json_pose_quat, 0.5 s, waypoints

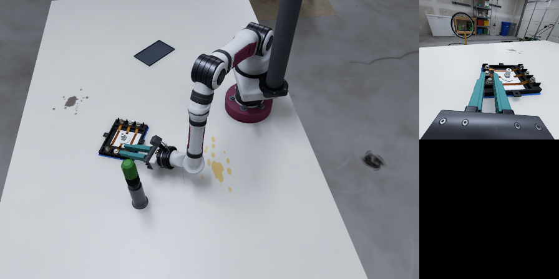R 435 169 801, 83 -49 -26, -51 -86 0, 17. Camera 275 837 1661, -10 -61 -78, -99 15 1
{"arm": {"position": [0.435, 0.169, 0.801], "rotation": [0.161, 0.766, -0.207, 0.586], "gripper": 0.017}}

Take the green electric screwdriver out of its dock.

{"arm": {"position": [0.432, 0.154, 0.837], "rotation": [0.169, 0.747, -0.294, 0.572], "gripper": 0.021}}
